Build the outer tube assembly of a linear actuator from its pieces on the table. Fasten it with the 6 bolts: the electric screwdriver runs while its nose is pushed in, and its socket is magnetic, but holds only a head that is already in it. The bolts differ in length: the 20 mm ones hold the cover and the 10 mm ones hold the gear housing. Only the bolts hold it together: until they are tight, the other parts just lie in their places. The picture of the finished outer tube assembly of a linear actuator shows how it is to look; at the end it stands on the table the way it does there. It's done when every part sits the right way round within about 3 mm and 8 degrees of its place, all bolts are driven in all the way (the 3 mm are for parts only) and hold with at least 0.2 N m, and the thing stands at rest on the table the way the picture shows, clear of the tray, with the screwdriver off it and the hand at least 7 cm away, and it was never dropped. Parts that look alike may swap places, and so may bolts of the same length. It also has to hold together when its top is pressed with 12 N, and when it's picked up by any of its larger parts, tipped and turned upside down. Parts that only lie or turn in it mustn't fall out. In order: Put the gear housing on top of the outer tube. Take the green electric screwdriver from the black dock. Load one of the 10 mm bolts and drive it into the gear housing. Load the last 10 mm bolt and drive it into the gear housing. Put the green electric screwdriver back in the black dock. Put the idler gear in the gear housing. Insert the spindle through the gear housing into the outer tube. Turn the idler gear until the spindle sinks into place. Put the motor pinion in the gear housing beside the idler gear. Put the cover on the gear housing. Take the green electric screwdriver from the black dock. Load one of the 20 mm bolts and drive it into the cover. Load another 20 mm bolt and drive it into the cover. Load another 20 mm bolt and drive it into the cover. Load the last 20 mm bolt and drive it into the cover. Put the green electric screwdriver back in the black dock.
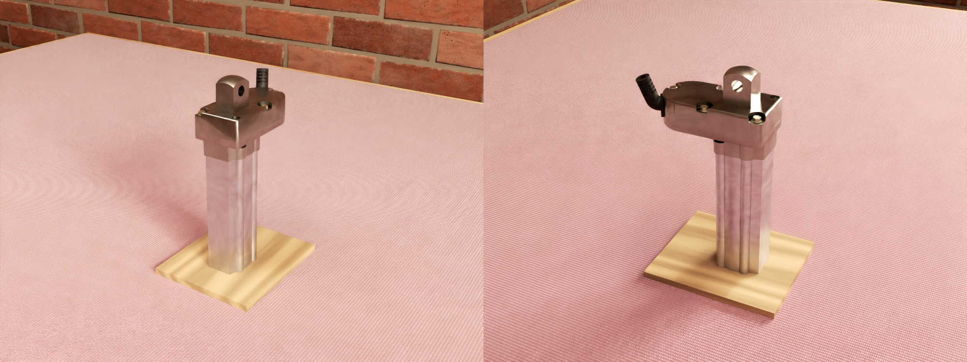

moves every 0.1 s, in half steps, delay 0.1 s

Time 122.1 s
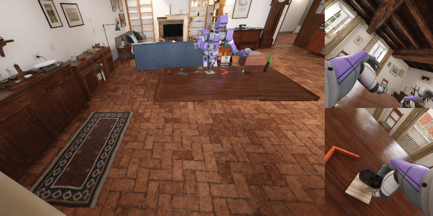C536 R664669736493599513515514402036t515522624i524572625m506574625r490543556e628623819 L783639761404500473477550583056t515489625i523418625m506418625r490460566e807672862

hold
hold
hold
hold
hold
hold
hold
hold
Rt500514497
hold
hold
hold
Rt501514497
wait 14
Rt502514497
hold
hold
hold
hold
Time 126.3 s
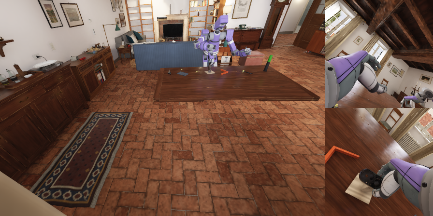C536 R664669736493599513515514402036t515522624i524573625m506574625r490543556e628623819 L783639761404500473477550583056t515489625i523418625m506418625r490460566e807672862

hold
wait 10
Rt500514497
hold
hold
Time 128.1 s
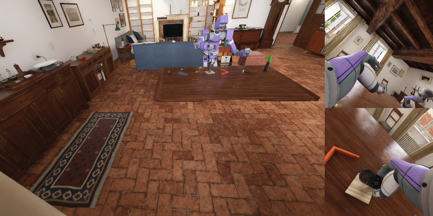C536 R664668736493599513515514402036t515522624i524572625m506574625r490543556e628623819 L783639761404500473477550583056t515489625i523418625m506418625r490460566e807672862

hold
hold
Rt502514497
hold
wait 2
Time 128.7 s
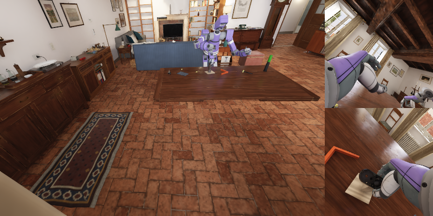C536 R664668736493599513515514402036t515522624i524573625m506574625r490543556e628623819 L783639761404500473477550583056t515489625i523418625m506418625r490460566e807672862

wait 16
R500500500499500498500
R500500500497502499500
R501502502
R503504501t501514497
R502506499
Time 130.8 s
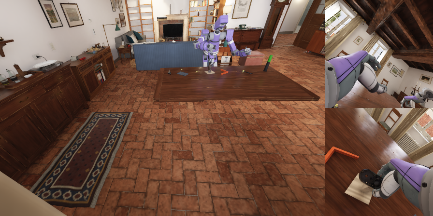C536 R664668736494599512514513402036t515522624i524573625m506574625r490543556e628623819 L783639761404500473477550583056t515489625i523418625m506418625r490460566e807672862

R500506500
R500506500
R500508500
R498508501
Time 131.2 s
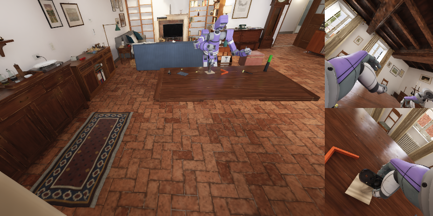C536 R664669736494599512514513402036t515522624i524572625m506574625r490543556e628623819 L783639761404500473477550583056t515489625i523418625m506418625r490460566e807672862

R500500500
hold
hold
hold
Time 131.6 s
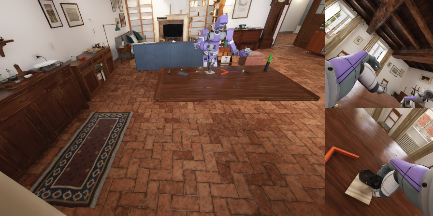C536 R664669736494599512514513402036t515522624i524572625m506574625r490543556e628623819 L783639761404500473477550583056t515489625i523418625m506418625r490460566e807672862

hold
hold
hold
hold
hold
hold
hold
hold
hold
hold
hold
hold
hold
hold
Rt501515497
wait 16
Rt502515497
hold
Rm500495499
hold
hold
R498500501
R500498500i499493499
R500496500
R500494500
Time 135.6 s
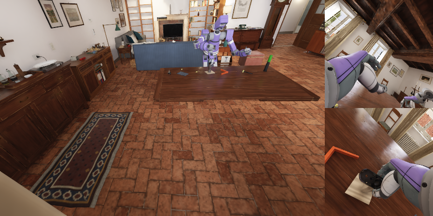C536 R664669736494599512514513402036t515522624i524572625m506574625r490543556e628623819 L783639761404500473477550583056t515489625i523418625m506418625r490460566e807672862

hold
hold
hold
hold
hold
hold
hold
hold
hold
Rt501514497
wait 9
Rt500514497
hold
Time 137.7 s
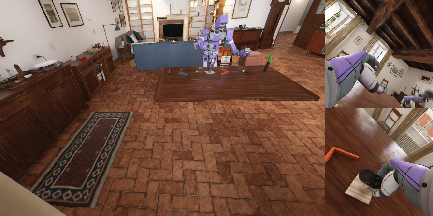C536 R664668736494599512514513402036t516522624i524573626m506574625r490543556e628623819 L783639761404500473477550583056t515489625i523418625m506418625r490460566e807672862

hold
hold
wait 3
Rt502514497
hold
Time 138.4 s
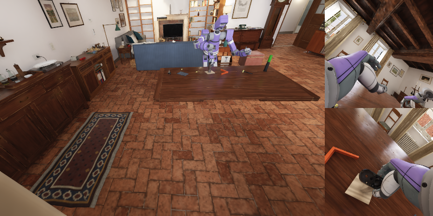C536 R664668736494599512514513402036t515522624i524573626m506575625r490543556e628623819 L783639761404500473477550583056t515489625i523418625m506418625r490460566e807672862

hold
hold
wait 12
R500500500501500497500
R501500502500500496500
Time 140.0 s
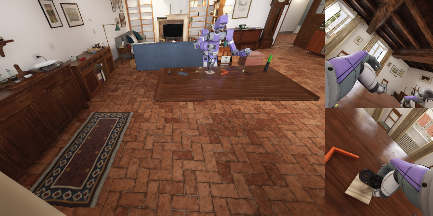C536 R664668736494599512514513402036t515522624i524573626m506575625r490543556e628623819 L783639761404500473477550583056t515489625i523418625m506418625r490460566e807672862

R499502503t501514497
R498504501
R499506498
R500506500
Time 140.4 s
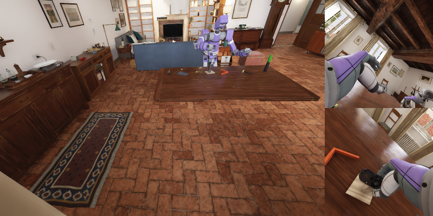C536 R664669736496599512514513402036t515522624i524573626m506575625r490543556e627623820 L783639761404500473477550583056t515489625i523418625m506418625r490460566e807672862

R500506500
R500506500
R500508500
R500500500
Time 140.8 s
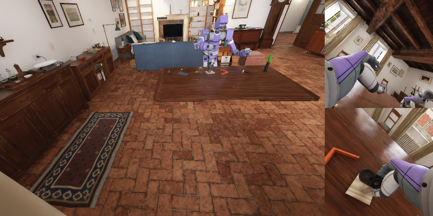C536 R664669736496599512514512402036t515522624i524573626m506574625r490543556e627623820 L783639761404500473477550583056t515489625i523418625m506418625r490460566e807672862

hold
hold
hold
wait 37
R501498502
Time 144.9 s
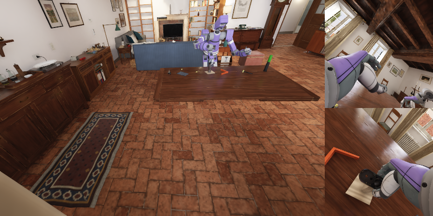C536 R664669736496599512514513402036t515522624i524573626m506574625r490543556e627623820 L783639761404500473477550583056t515489625i523418625m506418625r490460566e807672862

hold
R500496500
hold
hold
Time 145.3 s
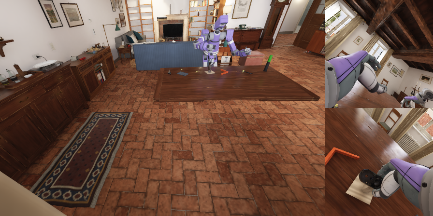C536 R664669736496599512514513402036t515522624i524573626m506574625r490543556e627623820 L783639761404500473477550583056t515489625i523418625m506418625r490460566e807672862

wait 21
Rt502515496
hold
hold
Rt501514497
